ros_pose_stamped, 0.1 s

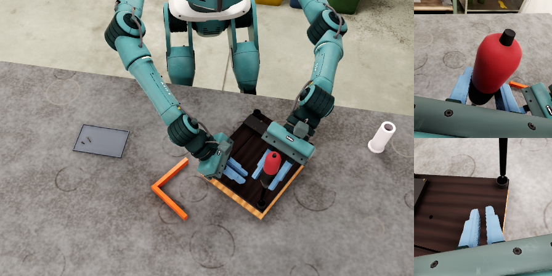R 681 0 848, 31 68 -67, 91 -42 -1, 11. L 762 33 980, 61 -61 -50, -70 -71 1, 34. Base. Camera 1181 -144 1830, -54 6 -84, 10 100 0
right_pose: {position: {x: 0.6808, y: -0.0002, z: 0.8475}, orientation: {x: -0.771, y: -0.489, z: -0.342, w: 0.222}}
right_gripper: {position: 0.0112}
left_pose: {position: {x: 0.7619, y: 0.0331, z: 0.9801}, orientation: {x: 0.803, y: -0.327, z: 0.460, w: 0.191}}
left_gripper: {position: 0.0339}
base: {forward: 0.0000, left: 0.0000, turn_left: 0.000}

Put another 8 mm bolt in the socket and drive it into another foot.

right_pose: {position: {x: 0.6879, y: 0.0105, z: 0.8329}, orientation: {x: -0.778, y: -0.492, z: -0.330, w: 0.210}}
left_pose: {position: {x: 0.7619, y: 0.0331, z: 0.9720}, orientation: {x: 0.802, y: -0.329, z: 0.461, w: 0.192}}
left_gripper: {position: 0.0100}
base: {forward: -0.0001, left: 0.0001, turn_left: 0.000}
